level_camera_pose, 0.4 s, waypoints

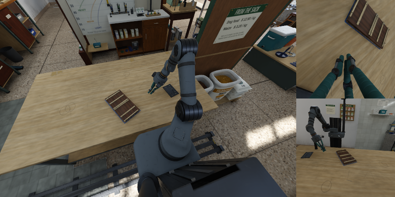R 19 709 551, -46 88 -10, -79 -46 -41, 12. Base. Camera 788, 0 83 56, 100 0 0
R505677388454588490421454459012 B500500500

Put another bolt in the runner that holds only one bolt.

R543680397487599495418486444012
